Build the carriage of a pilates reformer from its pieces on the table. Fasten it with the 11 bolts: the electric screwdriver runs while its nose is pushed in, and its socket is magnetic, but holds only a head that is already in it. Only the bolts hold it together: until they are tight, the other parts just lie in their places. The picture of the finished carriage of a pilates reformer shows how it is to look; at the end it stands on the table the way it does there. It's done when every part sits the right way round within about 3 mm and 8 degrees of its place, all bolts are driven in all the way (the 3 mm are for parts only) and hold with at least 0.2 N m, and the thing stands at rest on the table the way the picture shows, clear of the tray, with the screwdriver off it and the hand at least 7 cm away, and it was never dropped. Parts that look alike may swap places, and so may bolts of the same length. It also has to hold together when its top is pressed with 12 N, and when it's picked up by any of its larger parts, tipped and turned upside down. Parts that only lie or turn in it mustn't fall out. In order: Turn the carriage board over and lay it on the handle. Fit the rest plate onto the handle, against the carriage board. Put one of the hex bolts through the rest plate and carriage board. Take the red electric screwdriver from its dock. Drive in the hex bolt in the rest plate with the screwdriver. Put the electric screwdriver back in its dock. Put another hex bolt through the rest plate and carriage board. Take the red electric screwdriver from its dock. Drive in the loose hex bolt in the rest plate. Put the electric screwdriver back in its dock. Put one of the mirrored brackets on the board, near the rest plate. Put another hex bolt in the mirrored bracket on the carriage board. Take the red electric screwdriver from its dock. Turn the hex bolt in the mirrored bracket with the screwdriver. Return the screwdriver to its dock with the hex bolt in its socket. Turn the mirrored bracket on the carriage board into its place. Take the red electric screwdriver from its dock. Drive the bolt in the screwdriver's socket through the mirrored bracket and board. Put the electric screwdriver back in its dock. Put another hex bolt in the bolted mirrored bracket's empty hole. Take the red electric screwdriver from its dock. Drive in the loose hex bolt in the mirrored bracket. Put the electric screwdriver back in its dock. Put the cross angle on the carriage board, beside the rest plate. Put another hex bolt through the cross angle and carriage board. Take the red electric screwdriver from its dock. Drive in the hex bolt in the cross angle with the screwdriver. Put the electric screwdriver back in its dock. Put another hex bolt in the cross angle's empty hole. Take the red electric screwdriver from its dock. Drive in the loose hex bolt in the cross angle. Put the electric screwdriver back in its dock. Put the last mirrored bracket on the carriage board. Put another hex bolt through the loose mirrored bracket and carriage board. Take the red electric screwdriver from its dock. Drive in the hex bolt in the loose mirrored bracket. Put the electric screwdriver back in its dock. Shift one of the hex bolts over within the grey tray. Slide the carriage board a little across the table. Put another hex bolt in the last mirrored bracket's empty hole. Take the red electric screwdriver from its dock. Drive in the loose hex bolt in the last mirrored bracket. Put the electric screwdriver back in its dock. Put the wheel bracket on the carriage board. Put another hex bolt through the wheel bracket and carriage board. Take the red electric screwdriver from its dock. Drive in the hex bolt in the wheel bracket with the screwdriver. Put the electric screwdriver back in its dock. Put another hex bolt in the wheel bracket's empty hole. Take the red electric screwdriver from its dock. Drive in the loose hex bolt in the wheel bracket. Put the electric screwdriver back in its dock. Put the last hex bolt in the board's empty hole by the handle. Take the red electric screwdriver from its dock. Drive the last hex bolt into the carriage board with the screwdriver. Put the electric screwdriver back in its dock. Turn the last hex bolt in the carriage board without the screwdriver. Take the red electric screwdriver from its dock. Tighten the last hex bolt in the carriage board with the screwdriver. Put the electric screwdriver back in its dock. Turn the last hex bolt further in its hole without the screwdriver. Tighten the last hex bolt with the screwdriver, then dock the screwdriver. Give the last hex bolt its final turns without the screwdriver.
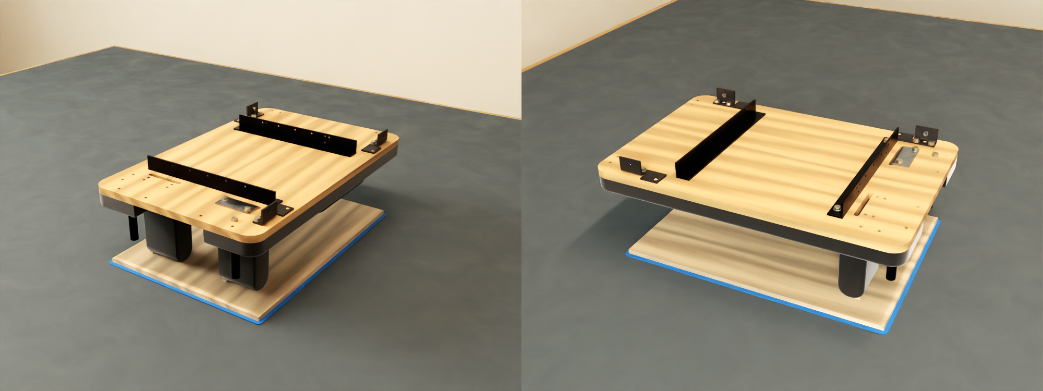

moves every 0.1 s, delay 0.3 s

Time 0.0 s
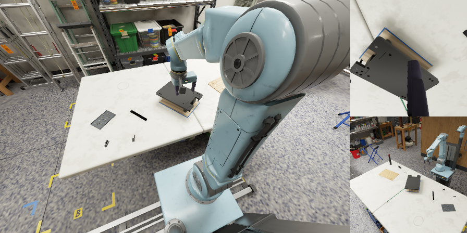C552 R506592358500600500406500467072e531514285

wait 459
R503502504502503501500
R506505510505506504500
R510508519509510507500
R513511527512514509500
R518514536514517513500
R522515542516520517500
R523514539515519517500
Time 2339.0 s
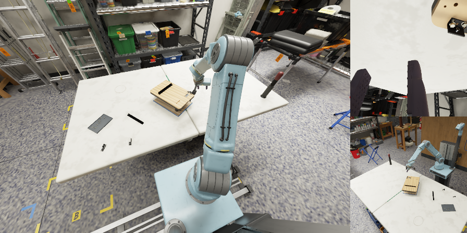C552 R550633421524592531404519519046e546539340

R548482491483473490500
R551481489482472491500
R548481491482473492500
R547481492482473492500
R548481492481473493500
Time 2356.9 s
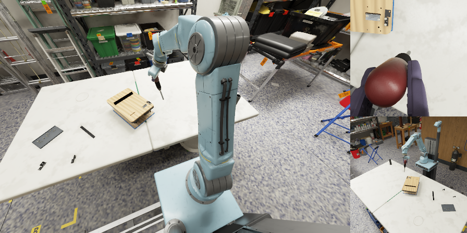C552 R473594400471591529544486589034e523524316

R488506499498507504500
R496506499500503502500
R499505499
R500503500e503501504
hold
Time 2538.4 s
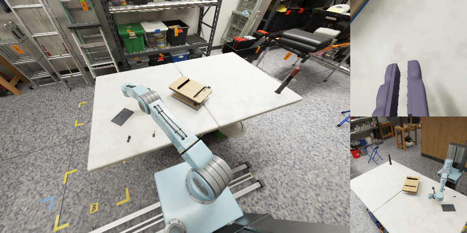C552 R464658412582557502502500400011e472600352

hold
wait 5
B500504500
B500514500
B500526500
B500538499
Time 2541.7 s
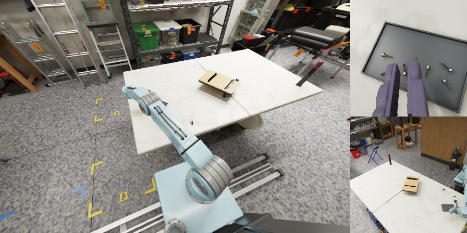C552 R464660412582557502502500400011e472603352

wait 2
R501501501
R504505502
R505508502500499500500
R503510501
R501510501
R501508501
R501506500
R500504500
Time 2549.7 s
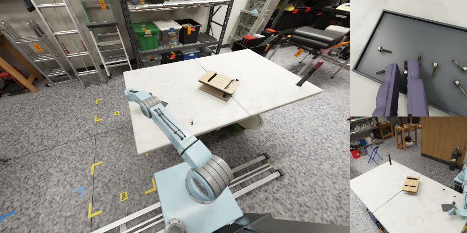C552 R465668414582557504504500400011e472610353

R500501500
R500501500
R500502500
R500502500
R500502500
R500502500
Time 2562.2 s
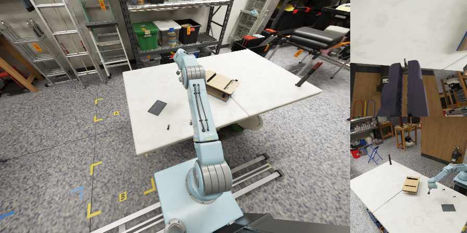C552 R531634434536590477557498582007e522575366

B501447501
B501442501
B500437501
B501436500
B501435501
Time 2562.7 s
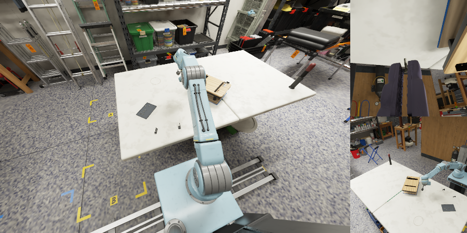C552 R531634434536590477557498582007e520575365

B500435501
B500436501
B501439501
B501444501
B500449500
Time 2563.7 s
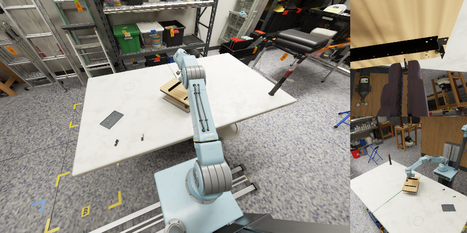C552 R531635434536590477557499582007e521575365

hold
hold
hold
hold
hold
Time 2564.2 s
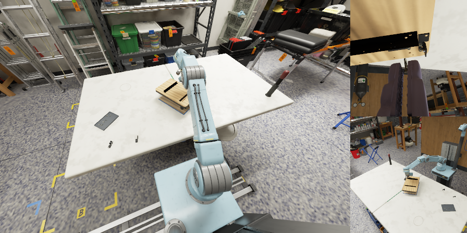C552 R531634434536590477557499582007e523575366

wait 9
R504502500
R508505501500501500500
R509507502
R507509502
R504508501
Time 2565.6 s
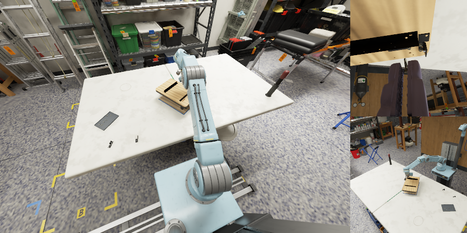C552 R532635434536590477557498582007e523575366

R502506500
R501504500
R500503500
hold
hold
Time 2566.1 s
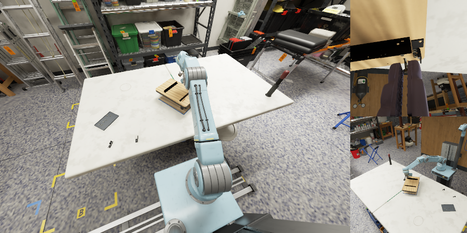C552 R535639435536590476557499582007e525577367

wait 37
R500501500
R500506499
R499510499
R499509500
R500507500
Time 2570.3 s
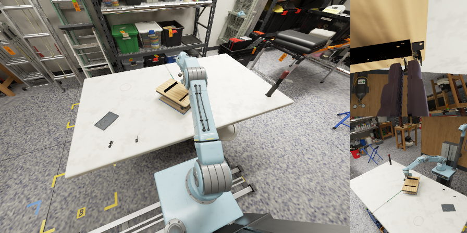C552 R535640435536590477557498582007e525577367

R500505500
R500503501
hold
R500500500
hold
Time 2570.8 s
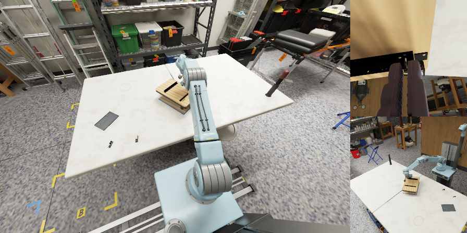C552 R535644434536590476557499582007e525578368

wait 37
R501500500
R501500499
R501499499
hold
hold
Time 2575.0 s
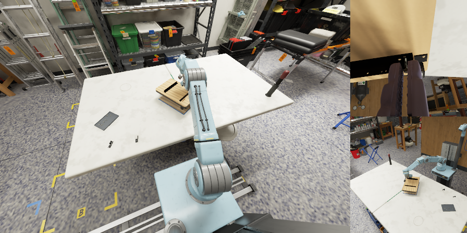C552 R535644435536590477557499582007e525578368

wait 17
R500500500500500501500
R500500500500500503500
R500500500500500504500
R500500500500501503500
hold
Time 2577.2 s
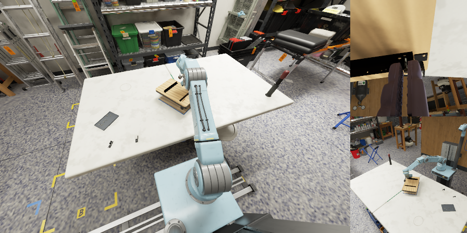C552 R535644434535591477557499582007e525578368

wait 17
R500501500
R500504500
R500506500e501506500
R500505500
R500502500
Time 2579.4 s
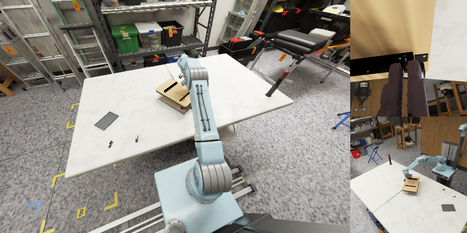C552 R535644434531592476558501581007e527578368

R500500500
hold
hold
hold
hold
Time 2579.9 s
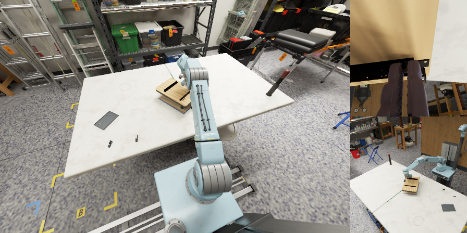C552 R535644434531592476558501581007e527578368

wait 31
R500501500
R500502500
R500502500
R500501500
hold
hold
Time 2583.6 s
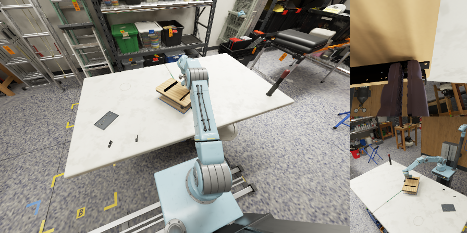C552 R535645434531592476558501581007e527578368

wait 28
R500500500500500500504
hold
hold
hold
hold
hold
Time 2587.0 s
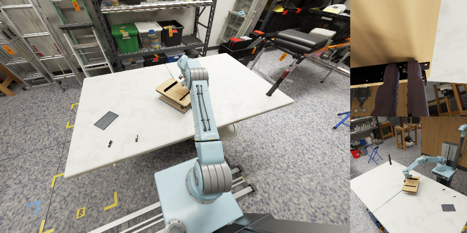C552 R535645434531592476558501581011e527578368

hold
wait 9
R500498500
R500494500
R500491500e500489500
R500493500
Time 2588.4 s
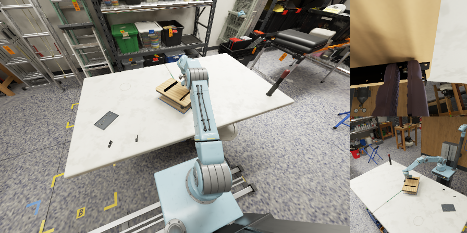C552 R535645434531592476558501581011e527578368

hold
hold
R500499500
hold
hold
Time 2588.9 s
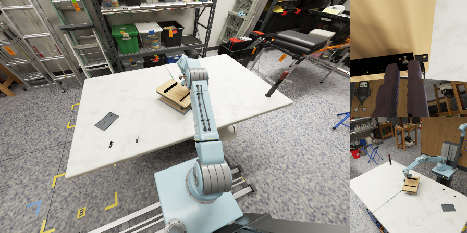C552 R535645434531592476558501581011e527578368

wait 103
R500498500
R501492500
R503484498500499501535
R511479495501498505500
R522478493502497509500
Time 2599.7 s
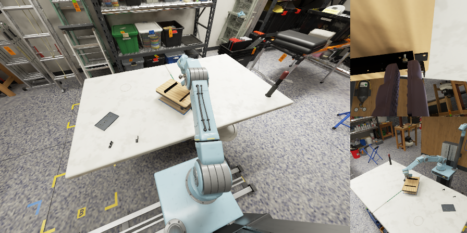C552 R535644434531592476558501581011e527578368

R534477490504495513500
R542478488505493516500
R546477487505493517500
R545478487505493517500
R544478487506493517500e548480476
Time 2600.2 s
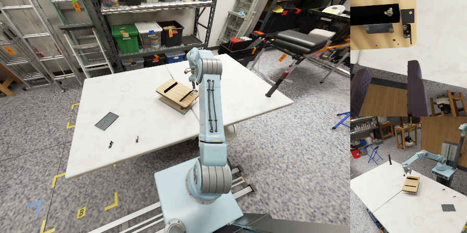C552 R547633430518597482552506585046e537565362

R545477487507493517500
R544478487507493516500
R543477486507493516500
R545477485508493516500
R544478485509493516500
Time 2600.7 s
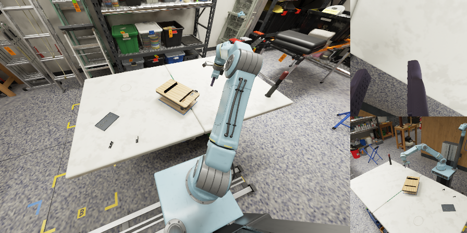C552 R571621423488599495537509592046e562552349

R540480487508493514500
R535483490507494512500
R527487493506496510500
R519490494504498507500
R510495496502499504500
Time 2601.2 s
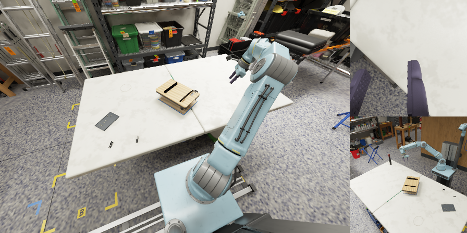C552 R594608415462592506522503597046e582552337

hold
hold
hold
hold
hold
hold
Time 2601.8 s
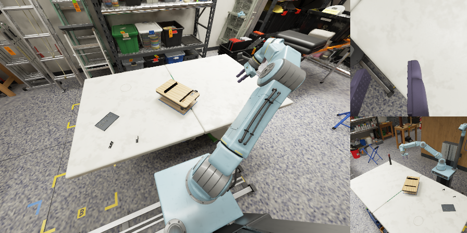C552 R601605413453588510519499598046e590555335

hold
B500499500
B500494500
B500485500
B500476500
B500468501
B500461501
B500454501
B500448501
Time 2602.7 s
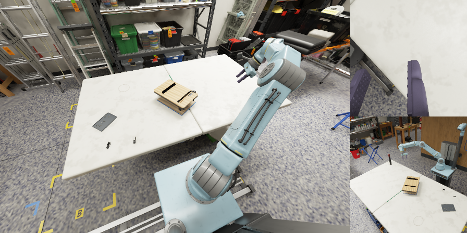C552 R601605413453588510519499598046e590555335

B500443501
B500438501
B500435501
B500434501
B500434501
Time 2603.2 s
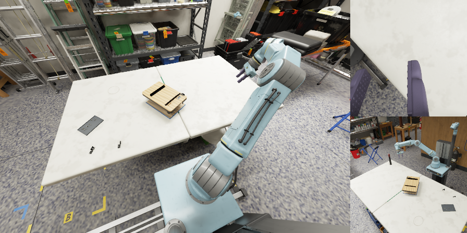C552 R601605413453588510519499598046e590555335

B500433501
B500435501
B500437501
B500440501
B499445501
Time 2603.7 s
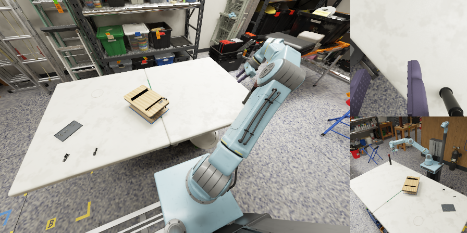C552 R601605413453588510519499598046e590555335

B499452501
B500458501
B500465501
B500473500
B500481500
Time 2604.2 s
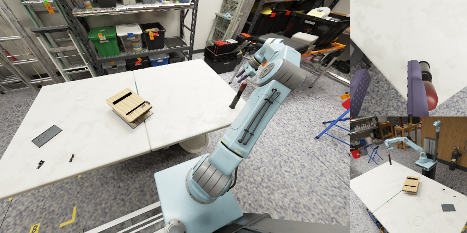C552 R601605413453588510519499598046e590555335

B500489500
hold
hold
hold
hold
